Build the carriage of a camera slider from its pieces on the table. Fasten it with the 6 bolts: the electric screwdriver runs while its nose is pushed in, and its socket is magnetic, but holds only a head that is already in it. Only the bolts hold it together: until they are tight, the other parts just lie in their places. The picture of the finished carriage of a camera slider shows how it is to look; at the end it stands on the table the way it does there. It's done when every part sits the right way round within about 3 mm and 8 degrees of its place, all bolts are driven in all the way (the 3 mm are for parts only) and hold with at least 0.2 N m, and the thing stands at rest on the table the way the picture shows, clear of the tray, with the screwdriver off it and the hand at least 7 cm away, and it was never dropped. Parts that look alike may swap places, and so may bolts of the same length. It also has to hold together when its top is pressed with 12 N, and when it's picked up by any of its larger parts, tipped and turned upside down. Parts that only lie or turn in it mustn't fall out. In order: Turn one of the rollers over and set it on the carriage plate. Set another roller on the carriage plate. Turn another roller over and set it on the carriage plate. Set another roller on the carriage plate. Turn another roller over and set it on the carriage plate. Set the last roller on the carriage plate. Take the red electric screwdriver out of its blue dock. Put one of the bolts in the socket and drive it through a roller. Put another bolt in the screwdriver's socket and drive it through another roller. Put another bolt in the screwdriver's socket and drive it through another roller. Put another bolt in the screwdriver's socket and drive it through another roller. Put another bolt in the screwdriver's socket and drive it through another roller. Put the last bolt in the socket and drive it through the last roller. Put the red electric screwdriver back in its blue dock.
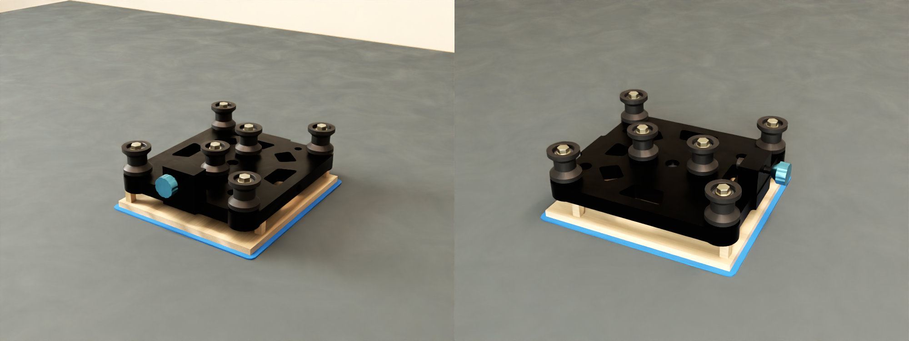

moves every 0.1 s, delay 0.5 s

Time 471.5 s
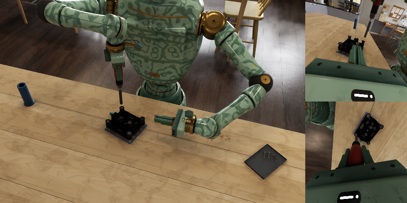C545 R469672454501600500523500403034e404619485 L505708428405510529530500596002e613677452

R536496472
R536495473499500499500
R533496476
R528499478
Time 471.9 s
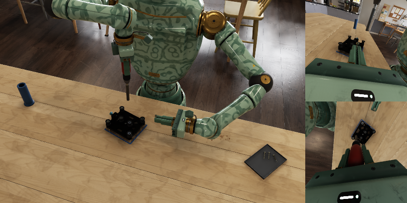C545 R480662447501600501523501403034e416612480 L505708428405510529530500596002e613677452

R521501483
R514502489
R508501494
hold
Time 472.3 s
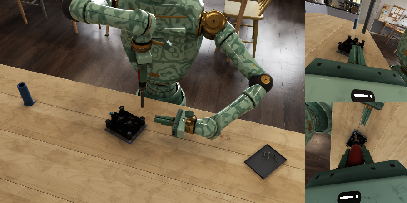C545 R496660435501600501523501403034e435611473 L505708428405510529530500596002e613677452

hold
hold
hold
hold
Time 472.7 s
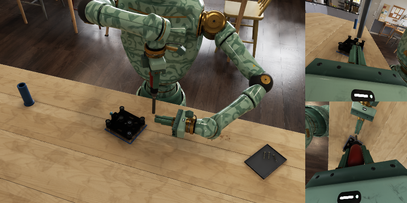C545 R505660428502600501523500403034e448612471 L505708428405510529530500596002e613677452

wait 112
R501500502
R503503502
R503504502
R502504502
R501503502
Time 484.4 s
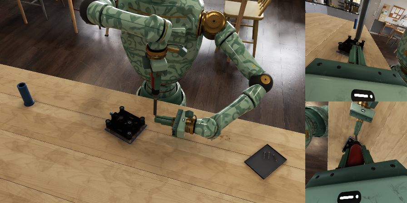C545 R506660427502600500523500403034e449612471 L505708428405510529530500596002e613677452

R500502501
R500501501500505500500
R500501501500512500500
R500500501500518500500
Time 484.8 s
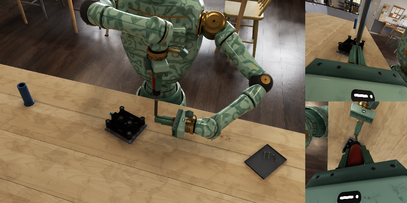C545 R507662428502600500523500403034e449613470 L505708428405510529530500596002e613677452

R500500501500520500500
R500500501500520500500
R500500501500520500500
R500500501500520500500
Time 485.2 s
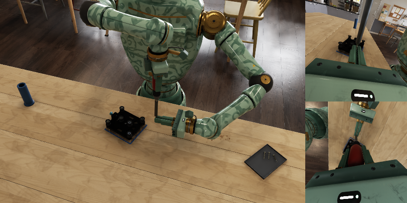C545 R507663428502600500518500402034e449613470 L505709428405511529530500596002e613677452

R500499501500519500500
R500499501500519500500e499505498
R500499501500520500500
R500499501500520500500
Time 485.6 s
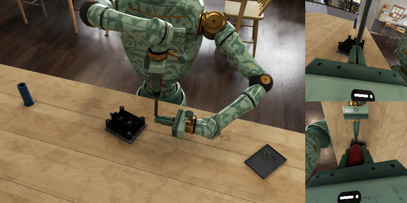C545 R507663428502600500489500401034e448614470 L505708428405510530530500595002e613677452

R500498501500520500500
R500498501500520500500
R500499501500519500500
R500499501500515500500
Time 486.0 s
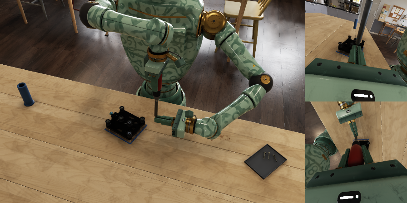C545 R508664428501600499461500408034e448615469 L505708428405510530530500595002e613677452

hold
R500498501500502500500
hold
hold
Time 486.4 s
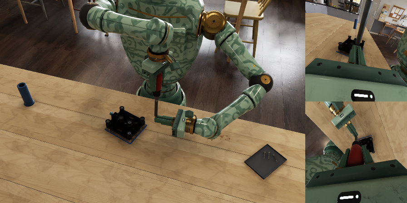C545 R508663427501600499436500423034e448616469 L505708428405510529530500596002e613677452

hold
hold
hold
hold
hold
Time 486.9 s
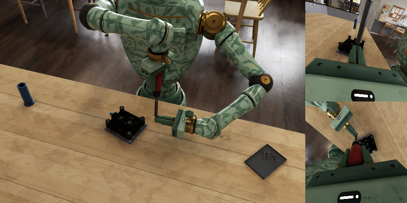C545 R508663427501600499428500430034e448616469 L505708428405510529530500596002e613677452

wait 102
L500499501500500500515
L500499501500500500513
hold
hold
R498499501 L502500500
R491498504 L508499498
R484498507500497500500 L516498495502500499500
R478498509500491500500 L524498494508499494500e512484503
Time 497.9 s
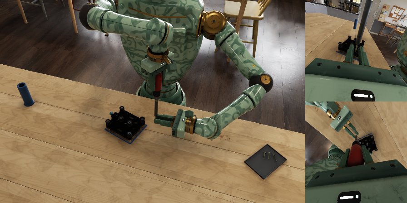C545 R508663427501600499428500430034e448616469 L505708428405510529530500596015e613677452

R476499509501486500500 L529499493515498489500
R478499508501483500500 L529501493521496485500
R480501507500482500500 L526504493526495482500
R481500507500482500500 L525505492527494481500
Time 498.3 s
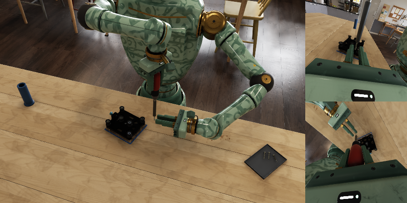C545 R505663428501600499429500430034e446616469 L507708428405510530530500596015e614676453

R481500507500482500500 L525505492527493481500
R480499507500482501500 L525504493527491481500
R480499508500482501500 L525503494527490481500
R481498508501482500500 L525503494526489481500
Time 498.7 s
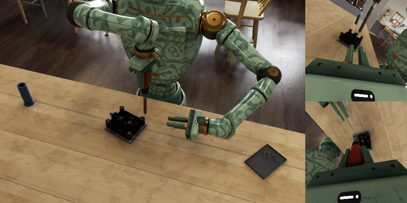C545 R496664431501600499445500416034e436615471 L519708425406519529523471593015e619669454

R481499508501482500500 L525503494525488481500
R480500507500482500500 L526503493525487481500
R480501507500482500500 L526503493525485481503
R480501507500482500500 L526503494524484482500
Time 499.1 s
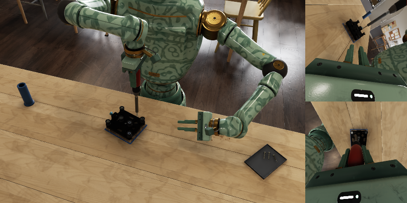C545 R487664434501600499470500405034e428614474 L530710422410532529499433574015e623662455

R481503507500482500500 L526503494524484482496e506487504
R484507507500485500500 L525503494523483482500
R488512505500489500500 L525503493522482482500
R494512503 L525503494522481482500
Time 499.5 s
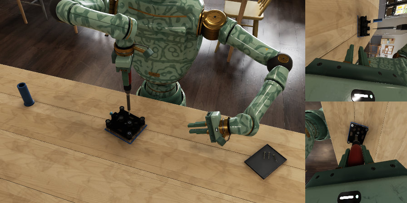C545 R478665437502600500496500400034e420614477 L541711420415545527468415541015e627657458

R498510502 L526503494521479482500
R500505501 L526502493520478483500
L527503493520478484500
R501498500500499500500 L527503492519477484500
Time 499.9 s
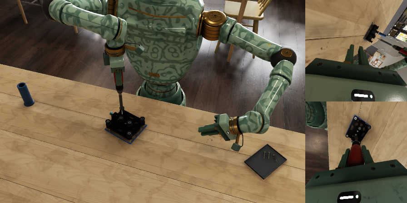C545 R471668439502600500520500402034e412615481 L552712417422558525440420499015e629652460

L527503492518476483500
L526503493517475484500
L526503494516475484503
L526503494516474484500
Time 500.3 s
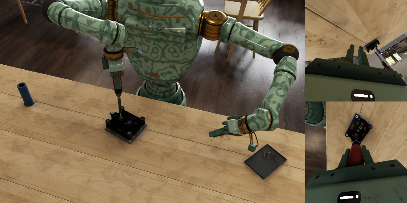C545 R470672440502600500523500403034e410617481 L562713414430569522430443456015e631649462

L527503494515473485495
L527503494514473486500
L527502494512472486500
L526502493511471485500
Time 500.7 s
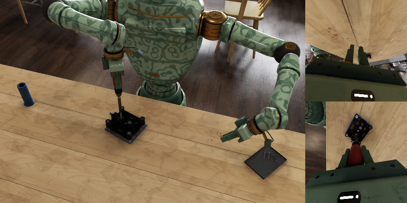C545 R470671440502600501523500403034e411617481 L573715410440578518443475422015e633648463

L526502493511471486500e500495500
Re500503499 L526501493510470487500
R500499501 L527501493508470487500
L527502493507470487500
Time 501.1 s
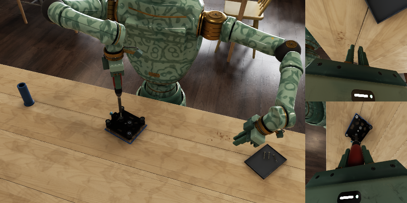C545 R470671440502600501523500403034e411617481 L585716407451586515477504403013e633647465

L527502493507469487500
L526501493506468487500
L527501494504468488503
L527502494503469489500
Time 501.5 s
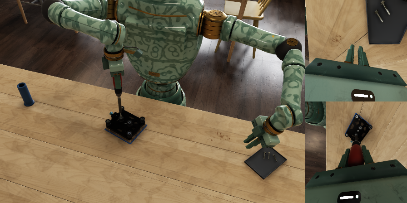C545 R470671439502600500523500403034e411617481 L597718403464593510523519404013e634645465

L528502493502468489496
L528502492501468489500
L527502493500469490500
L523506495499472491500
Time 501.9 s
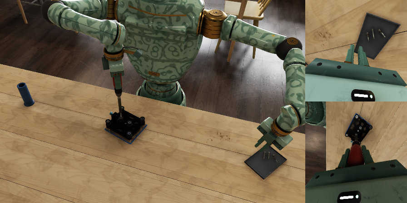C545 R470672440502600501523500403034e410618481 L609719399478597506566519428014e634644466

L518511497498478493500
L510513499499488496500
L503511500
L500506500500499499500
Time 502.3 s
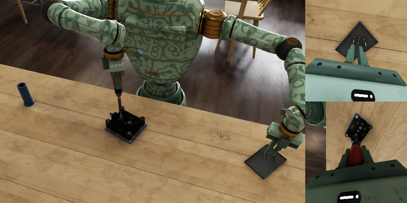C545 R470672440502600501523500403034e410618481 L622721396492600502594508467012e634644466

hold
L500499501499500500500
hold
hold
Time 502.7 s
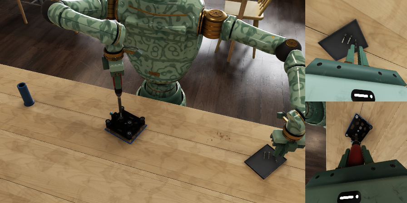C545 R470672440502600500523500403034e410618481 L629725394500600500600500492012e633645465

hold
hold
hold
hold
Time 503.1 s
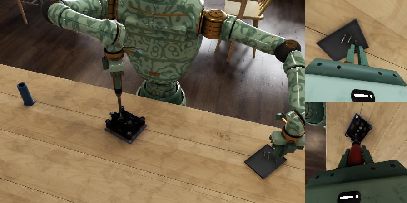C545 R470672440502600501523500403034e410618481 L629726394501600499600499493012e633646465

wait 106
R500501500
R499503500
R500504500
R500503500
R500502501
R500501501
R500502501
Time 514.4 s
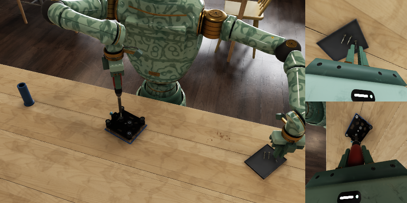C545 R470672440502600500523500403034e410618481 L629726394501600499600499493012e633646465

R501502501
R500502501
R500503501
R500505501
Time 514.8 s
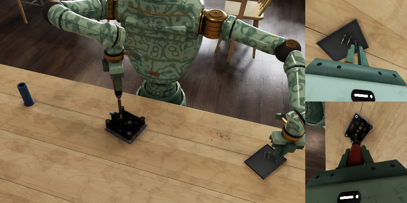C545 R470674439502600501523500403034e410619480 L629726394501600499600499493012e633646465

R501505501
R501504501
R500504501
R500503501
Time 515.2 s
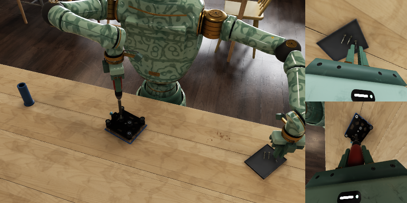C545 R470675439502600501523500403034e410620480 L629726394501600499600499493012e633646465

R500502501
R500502501
R500499501
hold
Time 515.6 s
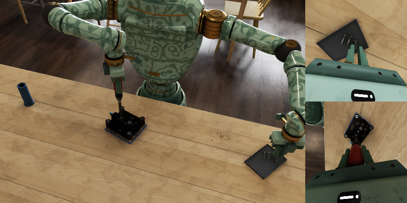C545 R470678439502600501523500403034e410621480 L629726394501600499600499493012e633646465

R500499500
hold
hold
hold
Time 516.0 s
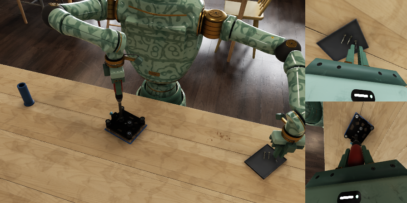C545 R470679440502600500523500403034e410622480 L629726394501600499600499493012e633646465

hold
hold
hold
hold
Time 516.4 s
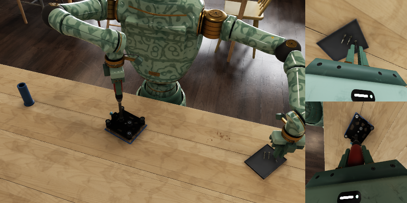C545 R470679440502600501523500403034e410622480 L629726394501600499600499493012e633646465

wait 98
R499499500
R498500500
hold
R499499501
hold
R501499501
hold
hold
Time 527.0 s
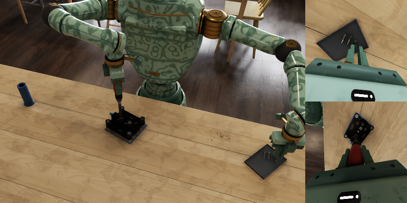C545 R470679439502600501523500403034e410622480 L629726394501600499600499493012e633646465

hold
hold
R500500501
hold
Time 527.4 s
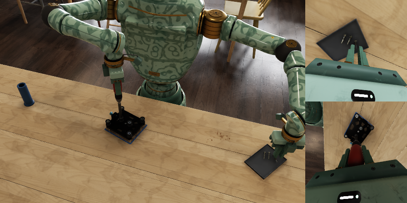C545 R470679439502600501523500403034e409622480 L629726394501600499600499493012e633646465

hold
hold
hold
hold
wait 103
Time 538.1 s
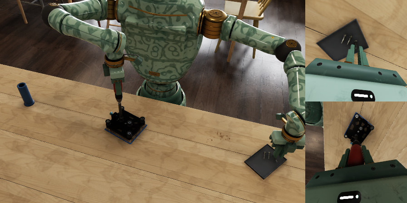C545 R470679440502600500523500403034e410622480 L629726394501600499600499493012e633646465

hold
L500502500500500500503
L499508500
L499513501
L499513501
L500509501
L500504500
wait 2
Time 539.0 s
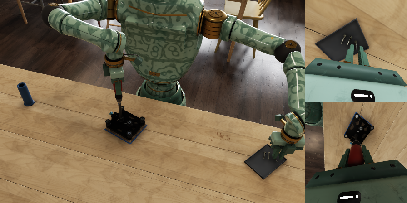C545 R470679440502600500523500403034e410622480 L629729394501600499600499493015e633646464

L500499501500500500485
hold
hold
L500500500
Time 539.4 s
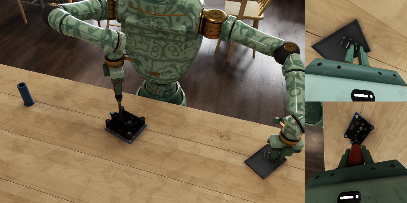C545 R470679440502600500523500403034e410622480 L629732394501600499600499493015e632647463

hold
hold
hold
hold
hold
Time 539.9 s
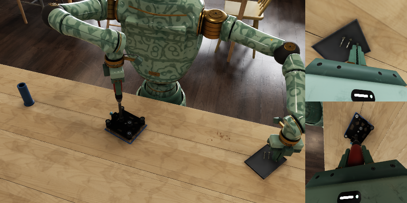C545 R470679440502600500523500403034e410622480 L629732394501600499600499493002e632647463

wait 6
L500496500
R500502500 L500488500
R500503500 L497480501500503501500
R500504500 L492473503500508502500
L485474505501516505500
R500503501 L478483506502525507500
L474493507501530509500
R499503500 L472498508500532511500
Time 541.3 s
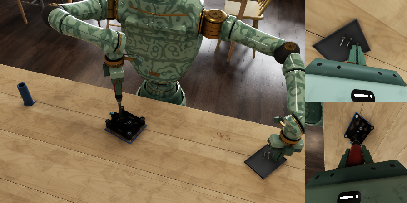C545 R470679440502600500523500403034e410622480 L629730394501600499600499493002e632647464

L472499509499532511500
L471498508498532511500
R500503500 L470497507497532512500
L470497508495532512500
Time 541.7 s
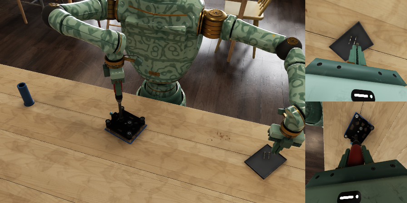C545 R470680440502600500523500403034e410623480 L622721396494600501595506471002e634645466

L471497509494531512500
R499503500 L473497509493531513500
L472497508492531513500
R500503500 L472498508491530513500
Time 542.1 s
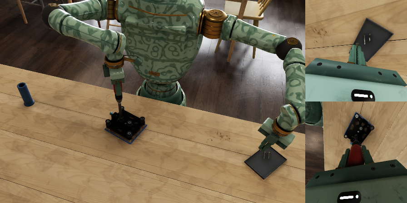C545 R470680440502600501523500403034e409623480 L609720399480598505569518430002e634645466

L472498508490529514500e498499497
L472497508489529514500
R500503500 L472497508488529514500
L472498509488528515500
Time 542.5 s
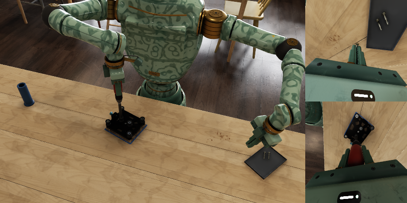C545 R470680439502600501523500403034e410623480 L596718403466594510527519406002e634646466

R500503500 L472497508486527516500
L472496507485526515500
R500503501 L472496507484526515500
L471496507483525516500
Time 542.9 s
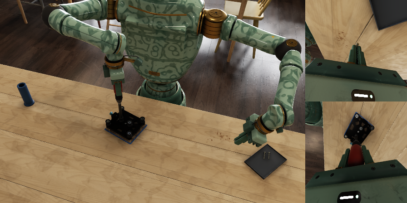C545 R470680439502600501523500403034e410623480 L583717407454587514481505402002e633646465

R500503500 L471496508483524517500
R500503500 L472496509482523517500
L473497509481523517500
R500504500 L473497508480522517500
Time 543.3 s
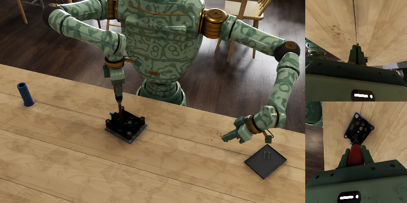C545 R470681439501600501523500403034e410623480 L571715411442579518445479419002e632647464

L472497508479521517500
L472497508478520517500e495505494
L472496508478519518500
L473495507477518518500
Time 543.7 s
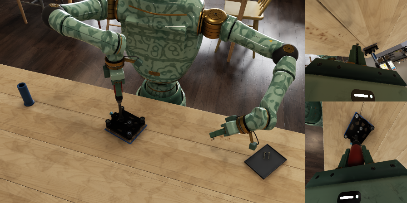C545 R470681439501600501523500403034e410623479 L560714415432570522430447452002e631650462

R499502501 L473496507477517518500
R499503501 L473496507476516518500
L473496508475515519500
R500503500 L473496508475514519500
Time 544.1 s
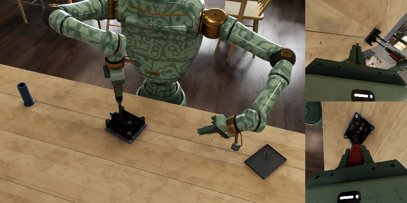C545 R470681439501600501523500403034e410623479 L548713419423559525438422495002e629652459

L473497508475513519500
R500503500 L473496508474511519500
L473496508474510519500
L472495508473510519500
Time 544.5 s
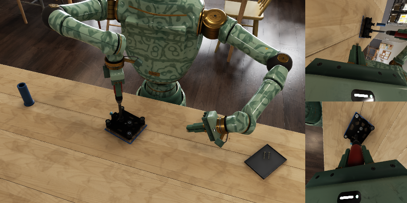C545 R470681440502600500523500403034e409624480 L537712422416547527464414537002e626657457

L473495507473508519500e488517496
L473496508473507519500
L475497508474506518500
L478496507477504517500
